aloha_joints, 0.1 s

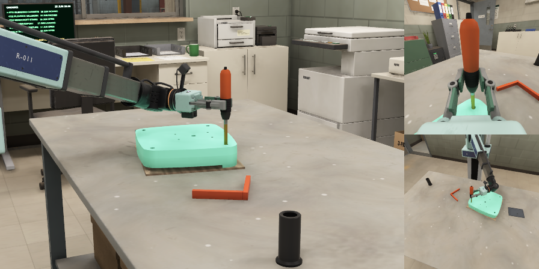R joints -32 71 123 123 -93 -84 -71, 759 169 179, 62 -78 0, -78 -62 -1, 30. Torso joints 675. Base. Camera 43 -1250 473, 40 88 -23, 91 -42 -1
[-0.556, 1.243, 0.123, 0.123, -1.624, -1.458, -1.234, 0.31, 0.675, 0.000, 0.000, 0.000]

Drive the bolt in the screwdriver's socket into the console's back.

[-0.555, 1.237, 0.123, 0.123, -1.626, -1.456, -1.228, 0.21, 0.675, 0.000, 0.000, 0.000]
